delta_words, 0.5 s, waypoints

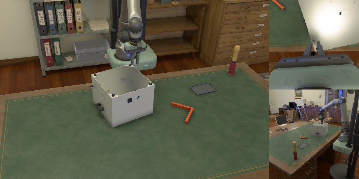R 18 828 1464, 1 100 0, -94 1 -34, 19. Base. Camera 1065, 1 57 82, 100 -2 0

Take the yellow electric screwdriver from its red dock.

R up 148 tipaway 0
